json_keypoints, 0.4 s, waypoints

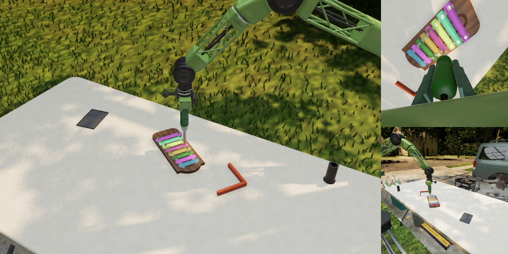R 1020 111 148, -1 0 -100, 21 -98 0, 36. Base. Camera 812 1473 1123, 11 -80 -59, -99 -14 1
{"arm": {"points": [1020.7, 110.8, 268.0, 1014.2, 138.1, 148.0, 1025.7, 83.5, 147.9]}, "base": [0.0, 0.0, 0.000]}

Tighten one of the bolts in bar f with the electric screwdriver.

{"arm": {"points": [1018.4, 110.1, 266.9, 1014.9, 130.1, 146.9, 1020.4, 90.1, 146.9]}, "base": [0.6, -0.2, 0.000]}
